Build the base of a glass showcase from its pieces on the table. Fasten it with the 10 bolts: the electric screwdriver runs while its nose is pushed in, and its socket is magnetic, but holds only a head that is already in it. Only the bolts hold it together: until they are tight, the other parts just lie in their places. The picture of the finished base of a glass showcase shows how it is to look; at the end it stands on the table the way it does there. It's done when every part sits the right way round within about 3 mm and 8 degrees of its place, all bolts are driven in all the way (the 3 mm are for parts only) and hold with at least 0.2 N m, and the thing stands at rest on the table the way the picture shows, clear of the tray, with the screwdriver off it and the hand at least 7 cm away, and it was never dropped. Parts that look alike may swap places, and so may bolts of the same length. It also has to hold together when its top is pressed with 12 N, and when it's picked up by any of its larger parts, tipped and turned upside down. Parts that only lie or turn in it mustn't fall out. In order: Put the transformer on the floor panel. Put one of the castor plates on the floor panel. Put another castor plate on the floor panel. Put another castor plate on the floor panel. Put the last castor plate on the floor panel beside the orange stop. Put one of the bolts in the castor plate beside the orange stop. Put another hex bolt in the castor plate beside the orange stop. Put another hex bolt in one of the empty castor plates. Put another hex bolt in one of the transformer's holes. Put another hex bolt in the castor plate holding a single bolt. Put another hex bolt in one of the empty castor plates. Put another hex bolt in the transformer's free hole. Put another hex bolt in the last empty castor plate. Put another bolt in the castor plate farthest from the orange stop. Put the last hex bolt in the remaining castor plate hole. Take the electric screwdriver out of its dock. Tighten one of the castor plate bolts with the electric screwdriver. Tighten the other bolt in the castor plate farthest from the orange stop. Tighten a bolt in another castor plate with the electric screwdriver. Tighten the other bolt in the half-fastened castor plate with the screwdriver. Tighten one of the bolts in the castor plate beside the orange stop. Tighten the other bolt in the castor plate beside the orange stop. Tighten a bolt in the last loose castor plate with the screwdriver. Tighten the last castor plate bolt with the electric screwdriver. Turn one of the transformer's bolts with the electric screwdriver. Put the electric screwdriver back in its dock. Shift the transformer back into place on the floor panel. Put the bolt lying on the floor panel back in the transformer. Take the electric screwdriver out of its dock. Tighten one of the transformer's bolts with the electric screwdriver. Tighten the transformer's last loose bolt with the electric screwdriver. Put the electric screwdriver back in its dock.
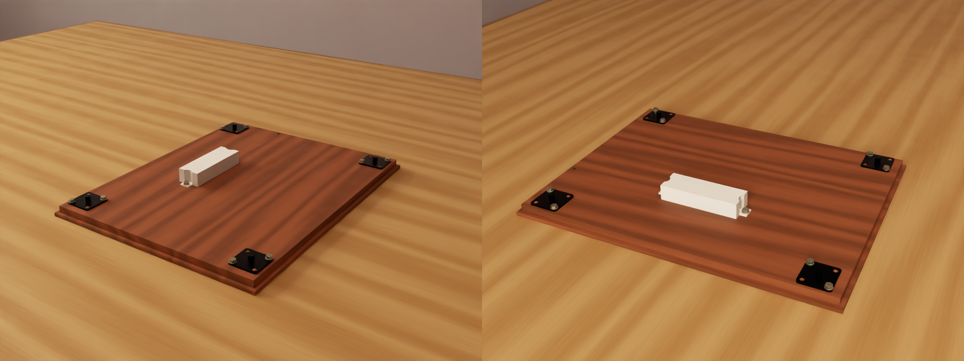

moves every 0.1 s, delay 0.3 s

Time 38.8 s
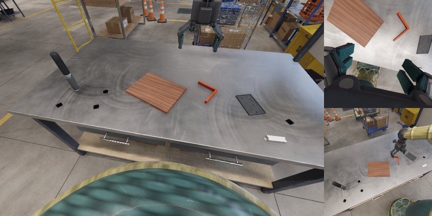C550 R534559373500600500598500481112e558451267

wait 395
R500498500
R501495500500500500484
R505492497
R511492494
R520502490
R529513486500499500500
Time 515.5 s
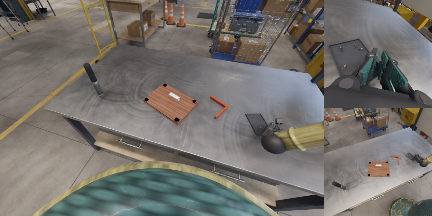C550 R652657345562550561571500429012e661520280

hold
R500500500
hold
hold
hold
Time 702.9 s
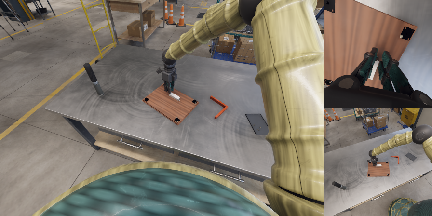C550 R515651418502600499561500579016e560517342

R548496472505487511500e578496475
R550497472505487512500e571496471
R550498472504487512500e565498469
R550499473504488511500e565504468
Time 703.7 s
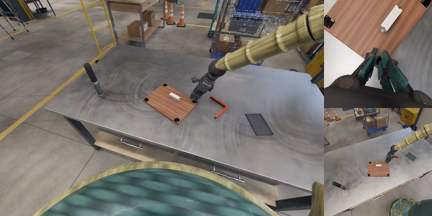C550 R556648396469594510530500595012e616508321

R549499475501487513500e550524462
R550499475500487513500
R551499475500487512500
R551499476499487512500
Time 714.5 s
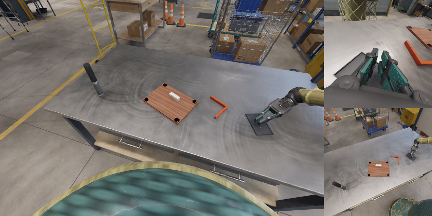C550 R638654356421549464458500591012e674555280

R498506499
R499505500
R499503500
hold
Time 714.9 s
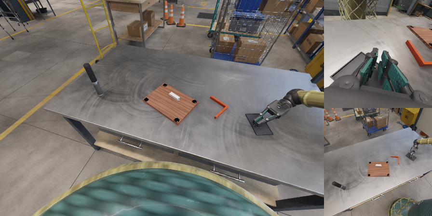C550 R637656355421549464458500591012e674556280

R499500500
hold
hold
hold
hold
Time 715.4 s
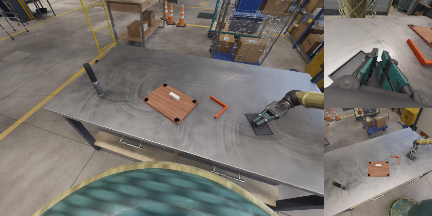C550 R637658355421549464458500591012e673557281

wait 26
R499500500500500500488
hold
hold
R500498500
hold
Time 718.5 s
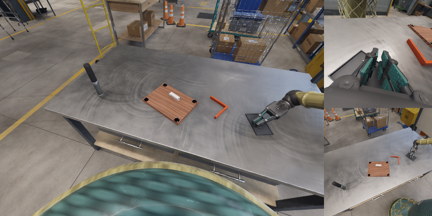C550 R637658355421549464458500591012e673557281

R499500500
hold
hold
hold
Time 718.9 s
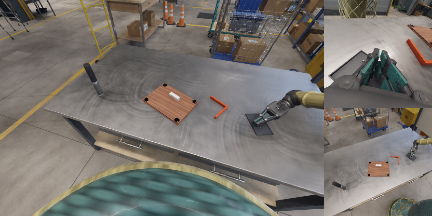C550 R637658355421549464458500591006e673557280

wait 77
R499497500
R500493500
R500486500
R498480500500501500500
R493477501500503500500
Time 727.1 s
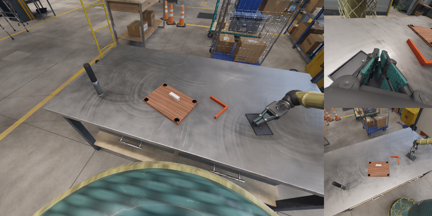C550 R637658355421549464458500591006e673557280

R487479503500506500500
R477486506500511500500
R467492509500517500500
R459495513500521500500
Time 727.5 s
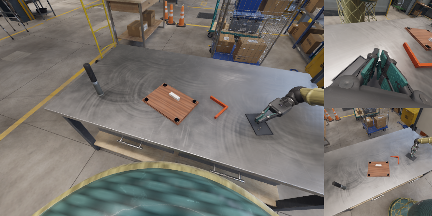C550 R636650355420549466460500592006e674553277

R453497515500524500500
R450499516500526499500
R451500516500526498500
R451500515500526498500
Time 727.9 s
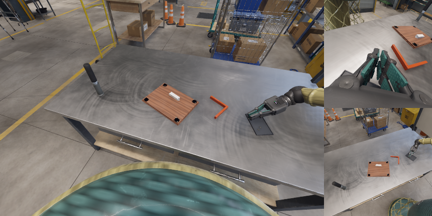C550 R623646359415550483481501598006e677550269

R450500514500526498500
R449500514500526498500
R449499515500526497500
R448498516499526497500
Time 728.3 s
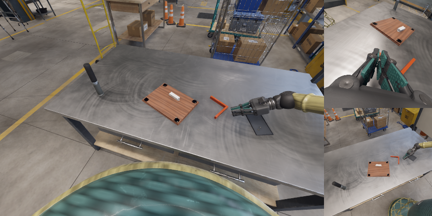C550 R601646366416552515518501598006e679548263

R448497516498526497500
R449499515497525496500
R449500515497525496500e474488551
R449500515496525496500
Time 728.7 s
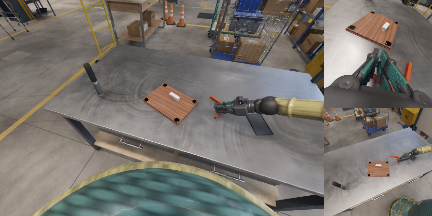C550 R580646373429555543553501585006e677545267

R450500515495524496500e459490564
R450499515494523496500e457500562
R451499514493522496500e453503560
R454501515492521496500
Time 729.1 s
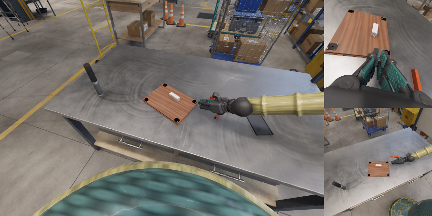C550 R558646380452562562580502560006e665539288

R455501517492520497500e436487556
R453502517490520497500e431486551
R453500517488520498500
R452499519486519499500e429487539
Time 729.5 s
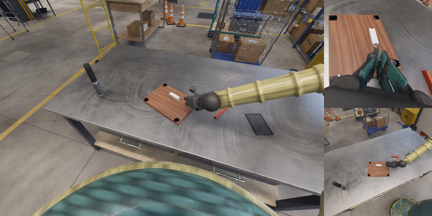C550 R538646387477571567595501531006e644537314

R450500521484518499500e434495534
R451502522482517501500
R452501521481516502500e449512524
R452500521480513504500
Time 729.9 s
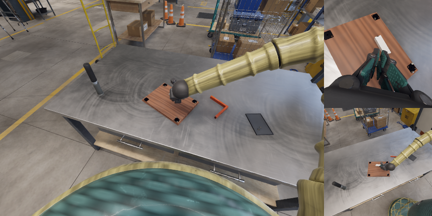C550 R518646394498582557600501501006e615531334

R452501521479510505500
R455505521479507506500
R459510520480505506500
R469515516485502506500
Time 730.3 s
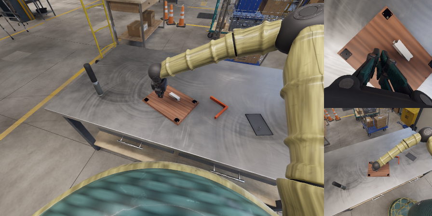C550 R497647404507595531597500478006e591536345

R478518511490501504500
R488515506494501503500
R495509502
R498503501
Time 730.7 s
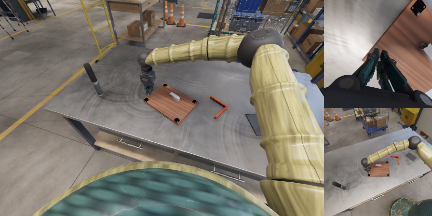C550 R480650412501600501595500470006e576552352

hold
hold
hold
hold
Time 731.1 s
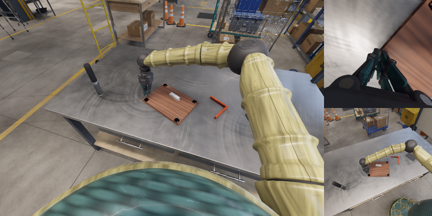C550 R476655414498600496595501469006e572558354

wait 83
R500500499
R500501499
R500503499
R500506499
